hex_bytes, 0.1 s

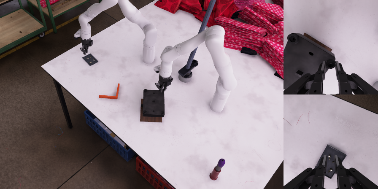R -386 1500 1625, -12 99 -2, 37 7 93, 19. L 192 1432 1208, 0 100 0, 86 0 51, 24. Camera 1573, 3 78 63, 100 -3 0

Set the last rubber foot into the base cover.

800800800800800800C638087F882D800800800CE9
